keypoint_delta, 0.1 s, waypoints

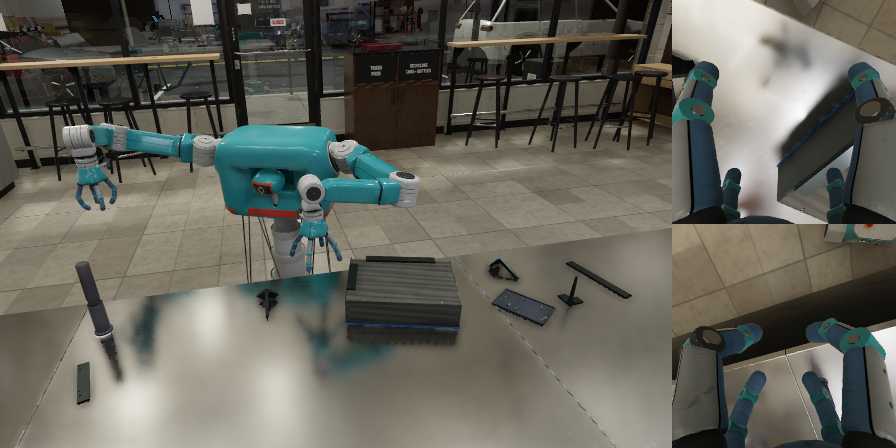R -762 538 1261, 1 100 0, 62 0 -79, 54, tips 0 -34 123, 34 0 123, 0 34 123, -33 0 123. L -80 666 1124, 1 100 0, 23 0 97, 126, tips 0 72 123, 73 0 123, 0 -73 123, -73 0 123. Base. Camera 793, -1 45 89, 100 3 0

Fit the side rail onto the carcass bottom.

R523498468496500493499501507t500500500i500500500m500500500r500500500 L531499515490500501508499497t500501501i500500500m500500501r500500500 B509499514
